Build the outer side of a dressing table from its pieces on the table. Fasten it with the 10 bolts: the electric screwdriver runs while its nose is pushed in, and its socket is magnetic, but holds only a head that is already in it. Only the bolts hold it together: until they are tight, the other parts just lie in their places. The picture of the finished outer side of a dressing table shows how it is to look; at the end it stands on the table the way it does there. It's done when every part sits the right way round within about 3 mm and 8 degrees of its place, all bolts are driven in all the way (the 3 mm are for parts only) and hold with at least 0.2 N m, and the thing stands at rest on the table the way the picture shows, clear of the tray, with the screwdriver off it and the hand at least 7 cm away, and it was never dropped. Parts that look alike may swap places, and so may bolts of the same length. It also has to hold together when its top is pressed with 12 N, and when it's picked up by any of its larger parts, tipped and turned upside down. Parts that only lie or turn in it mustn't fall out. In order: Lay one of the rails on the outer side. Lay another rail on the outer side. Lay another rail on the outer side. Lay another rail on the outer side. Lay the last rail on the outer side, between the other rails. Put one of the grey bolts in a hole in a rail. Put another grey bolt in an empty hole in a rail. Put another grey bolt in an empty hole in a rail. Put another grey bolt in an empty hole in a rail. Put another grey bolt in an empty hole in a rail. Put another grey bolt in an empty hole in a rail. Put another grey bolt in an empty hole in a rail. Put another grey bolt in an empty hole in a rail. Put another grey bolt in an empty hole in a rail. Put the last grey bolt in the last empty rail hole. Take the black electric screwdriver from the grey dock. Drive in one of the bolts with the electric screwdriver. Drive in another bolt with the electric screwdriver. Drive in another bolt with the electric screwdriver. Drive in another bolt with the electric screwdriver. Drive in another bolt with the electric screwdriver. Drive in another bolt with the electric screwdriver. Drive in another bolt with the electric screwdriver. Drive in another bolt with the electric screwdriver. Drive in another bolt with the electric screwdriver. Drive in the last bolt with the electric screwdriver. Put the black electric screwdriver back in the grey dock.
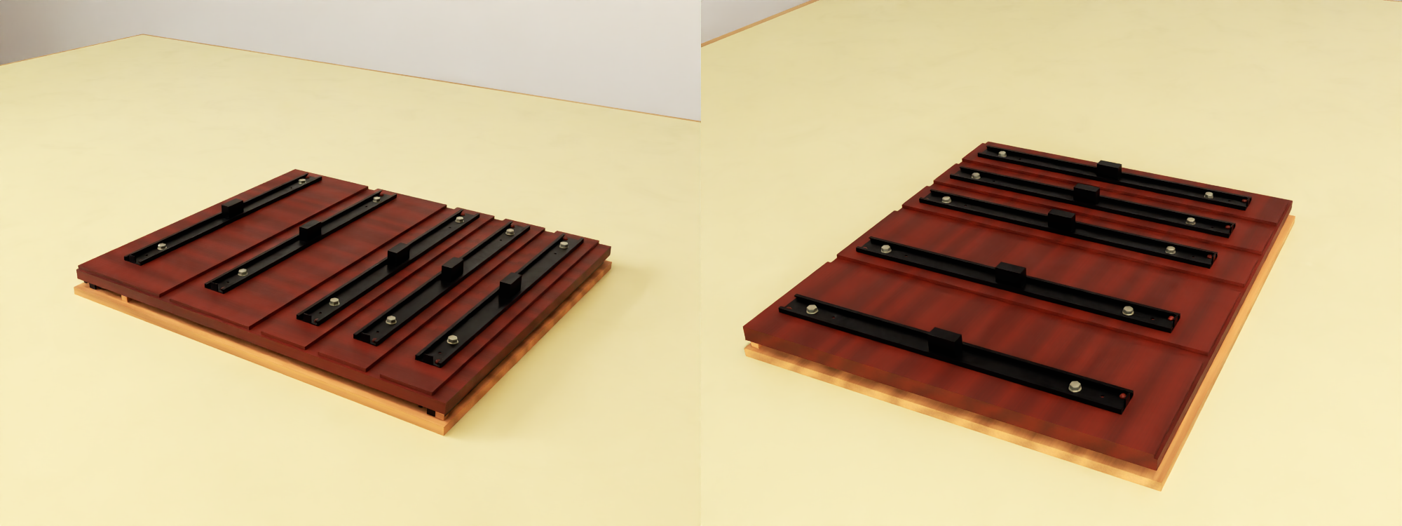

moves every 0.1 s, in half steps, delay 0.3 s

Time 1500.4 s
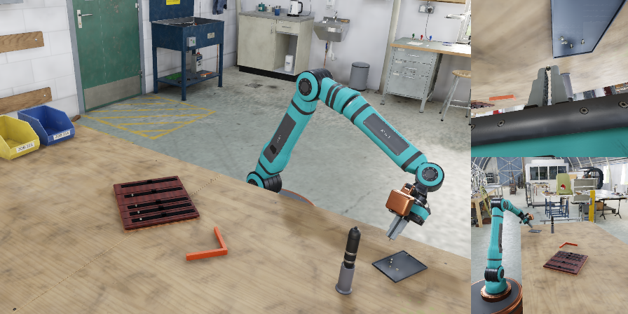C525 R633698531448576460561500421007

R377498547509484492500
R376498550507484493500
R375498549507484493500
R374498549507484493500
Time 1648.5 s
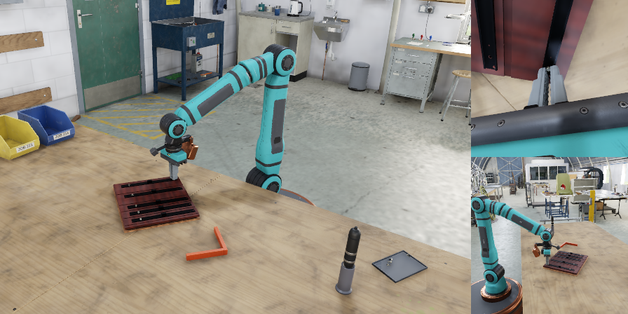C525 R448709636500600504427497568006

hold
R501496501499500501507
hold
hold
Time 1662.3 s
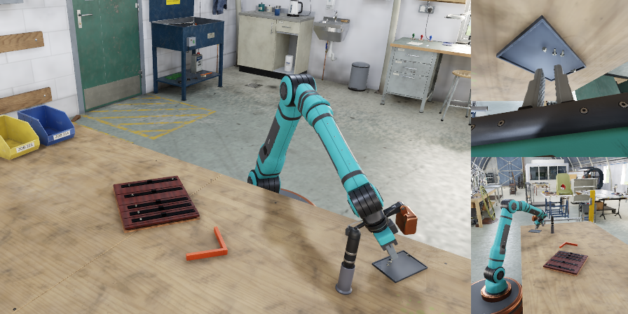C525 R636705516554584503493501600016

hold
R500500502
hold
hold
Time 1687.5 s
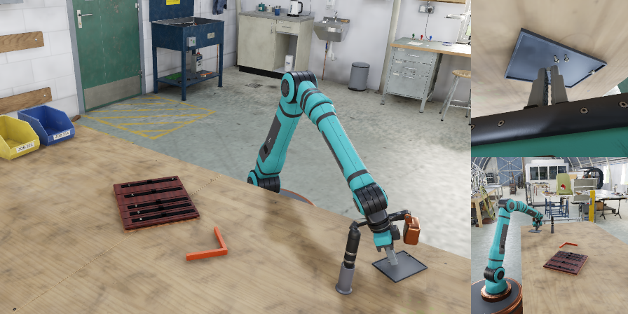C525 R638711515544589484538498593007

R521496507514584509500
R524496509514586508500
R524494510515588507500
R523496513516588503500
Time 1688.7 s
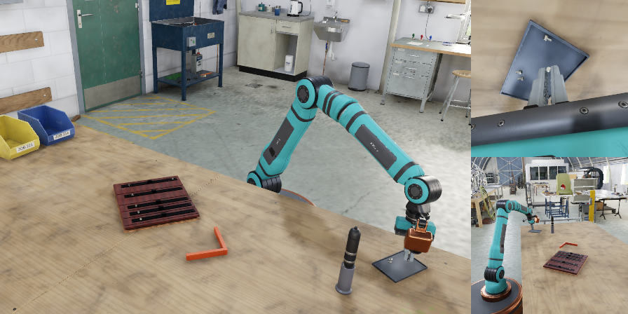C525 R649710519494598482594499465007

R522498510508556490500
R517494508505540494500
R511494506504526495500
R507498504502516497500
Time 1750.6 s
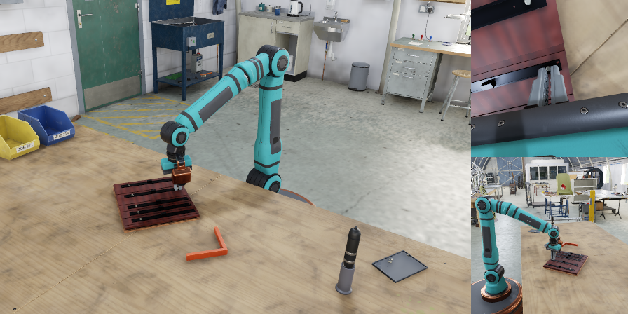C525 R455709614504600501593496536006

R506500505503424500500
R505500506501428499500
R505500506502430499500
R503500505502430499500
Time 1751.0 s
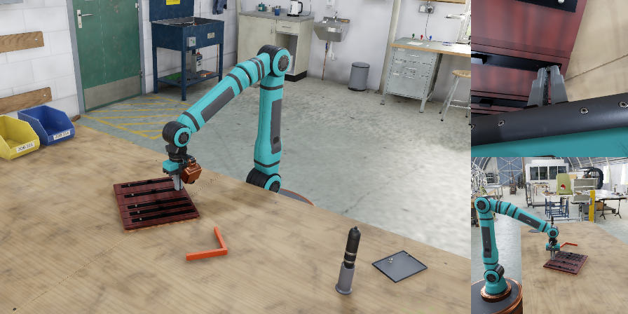C525 R456709614502600503567497574006

R502500505502430499500
R501500504502430499500
R501498504502420500500
R500498504502408502500
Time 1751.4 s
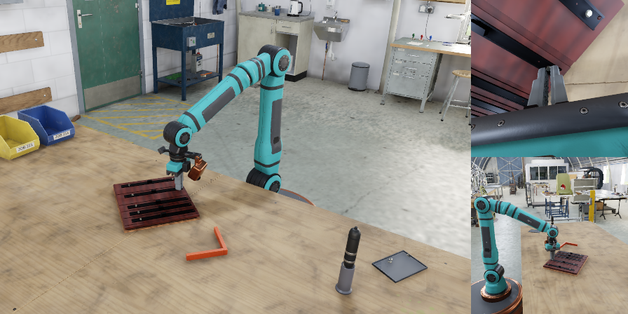C525 R456709615501600504531496595006

R502500504500412502500
R501500504500428502500
R501502504500466500500
R501502503500502500500
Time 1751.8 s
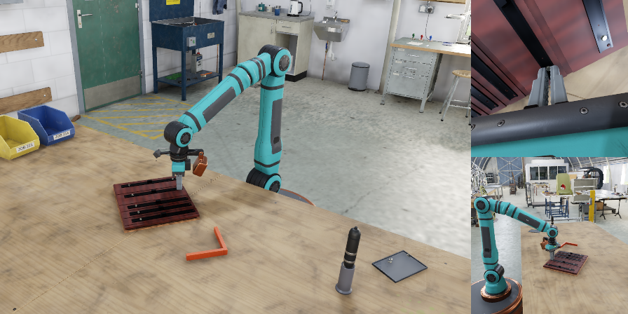C525 R456709616500600505485495599006

R503502499500542500500
R503502497500572500500
R501502496499598497500
R502502494497616497500
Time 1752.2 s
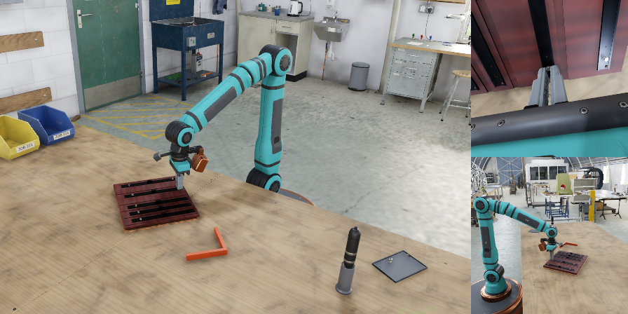C525 R456709616499600504458496591006

R501502494496626498500
R500502494498630498500
R499502494498630499500
R497500495497630499500
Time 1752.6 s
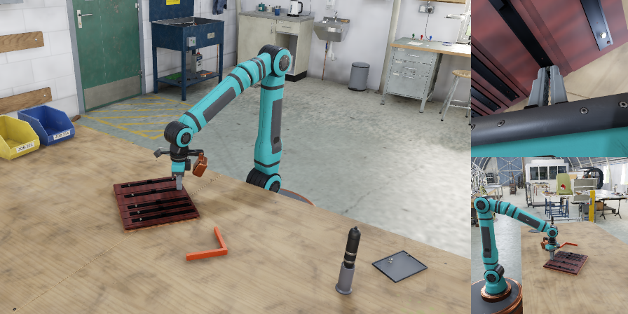C525 R456709615501600504506495600006

R495500496497630500500
R496502499499630499500
R496502500497630498500
R496500500498630499500
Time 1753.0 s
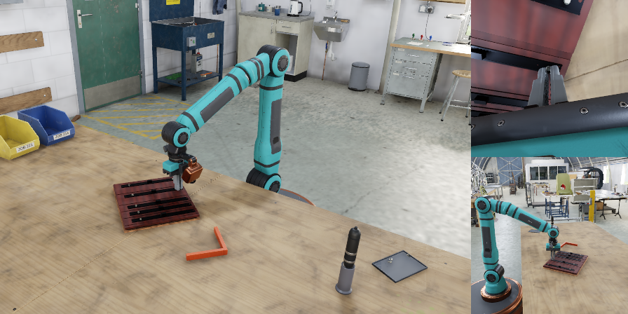C525 R456709614503600503572496569006

R496500501498630500500
R496500504498630500500
R497500505498630498500
R498500505497630499500
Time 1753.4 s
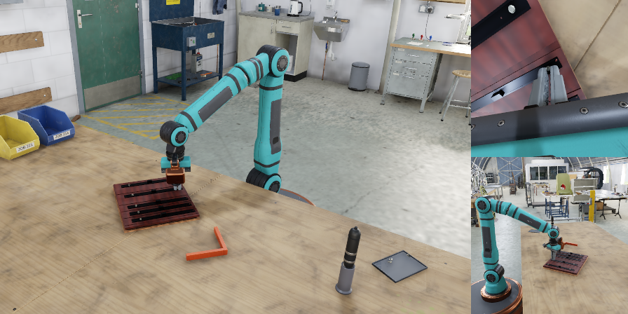C525 R455709614504600500600496501006

R497502507499630498500
R498502507499630499500
R500502507498632499500
R503502508498632499500
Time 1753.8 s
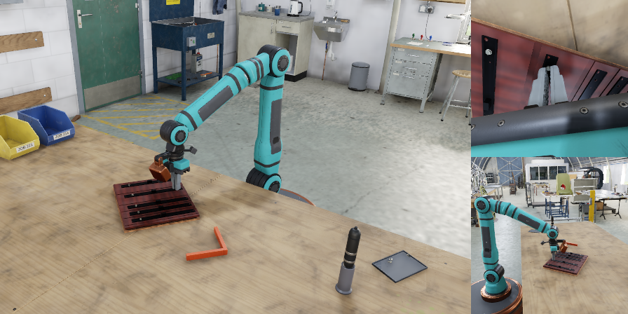C525 R453709614503600497573496432006

R504502507499630498500
R505502508498630498500
R507502507498630496500
R507502508499630498500
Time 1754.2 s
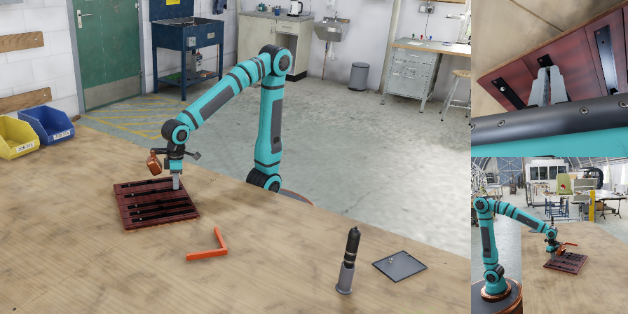C525 R453709616499600496506496400006

R508502507498630496500
R509502505499630498500
R510502503497630497500
R511502501499630497500
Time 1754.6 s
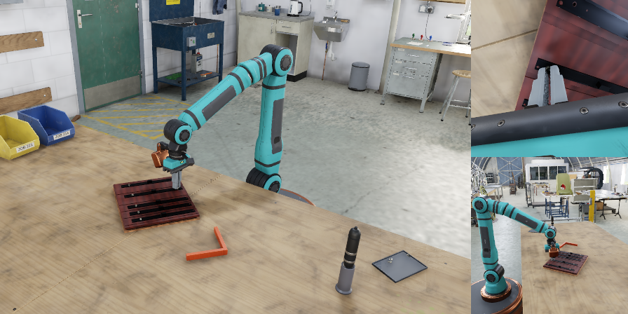C525 R453709617496600497436495423006

R510502501497624497500
R510502499499614496500
R508502500498594498500
R506502501500572498500
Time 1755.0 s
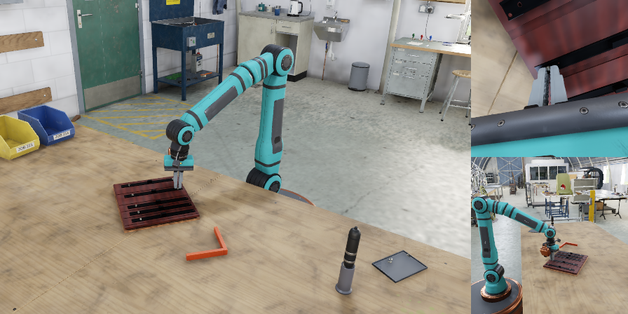C525 R455709617495600500401495488006

R504502500499544498500
R503502501499522498500
hold
hold
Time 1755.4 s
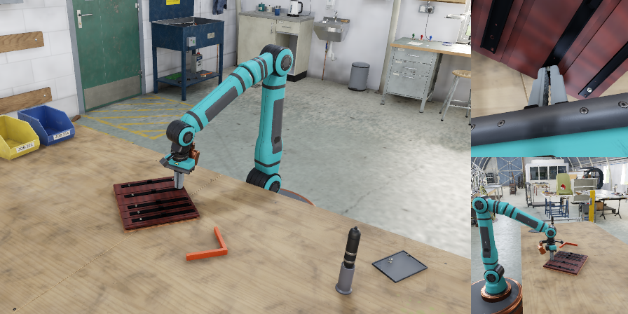C525 R456709617496600503411495544006

R501502502500502500500
hold
hold
hold
hold
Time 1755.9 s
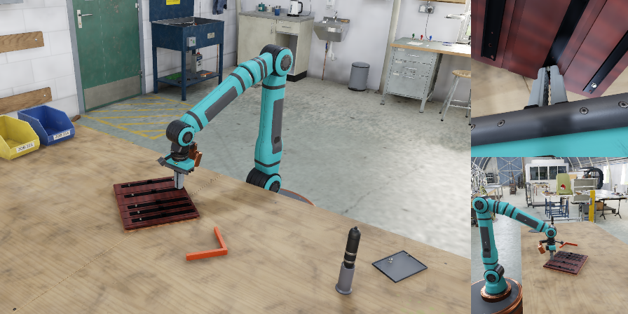C525 R456709617497600503415496553006

hold
hold
hold
hold
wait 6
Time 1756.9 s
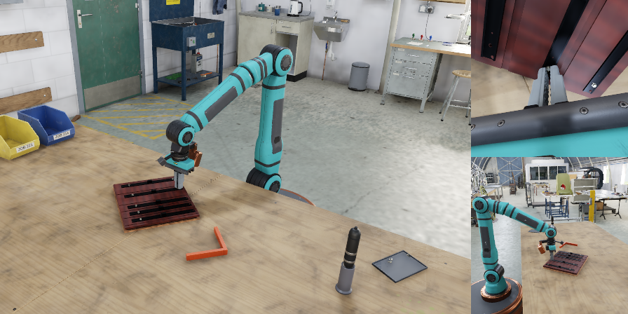C525 R456709617497600503415496553006

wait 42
R503500501
hold
hold
R501500502500500500509
hold
R501498502500502500514
R501498502500502500503
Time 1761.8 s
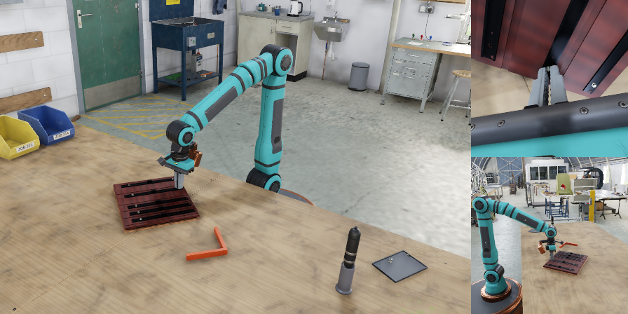C525 R456709617496600503415495553006

R501498502500502500496
hold
hold
hold
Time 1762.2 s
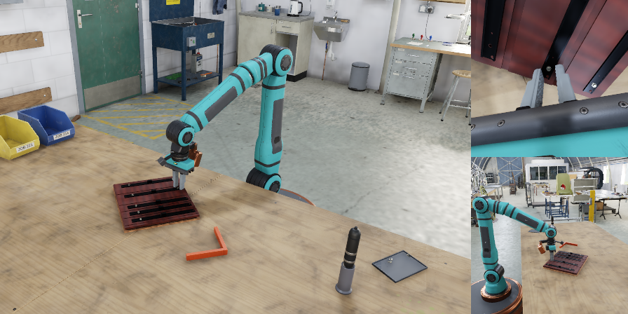C525 R456709617497600503415496553014

hold
hold
hold
hold
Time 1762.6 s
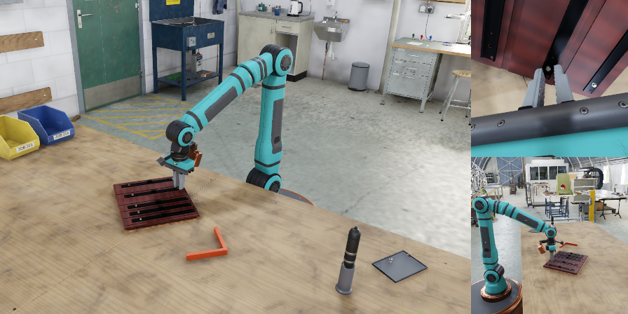C525 R456709617497600503416496553016

hold
hold
hold
hold
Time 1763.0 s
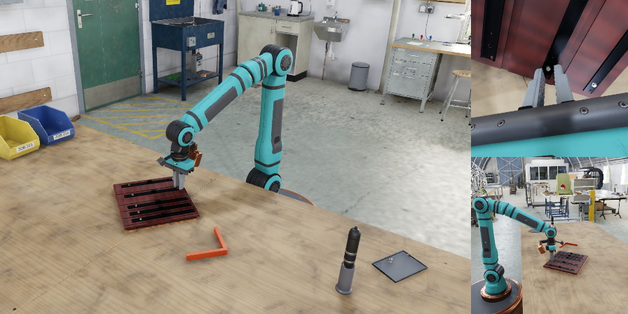C525 R456709617497600503416496553016

hold
hold
hold
hold
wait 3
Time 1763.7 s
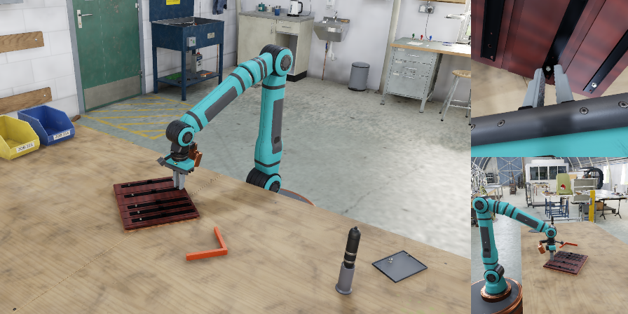C525 R456709617497600503416496553016

hold
hold
hold
hold
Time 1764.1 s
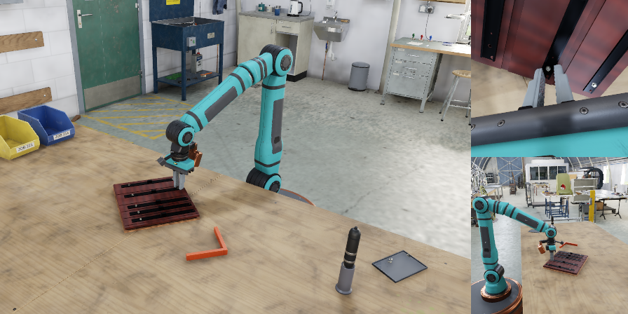C525 R456709617497600503416496553016

hold
hold
hold
hold
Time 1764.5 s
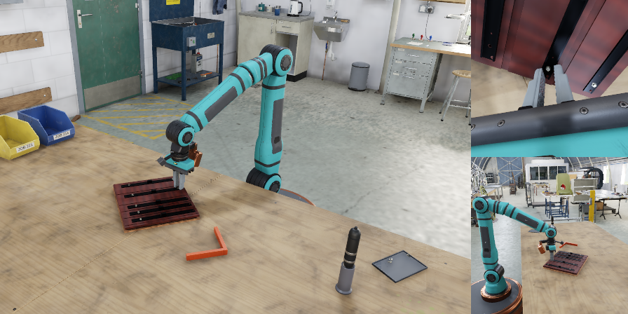C525 R456709617497600503416496553016

hold
hold
hold
hold
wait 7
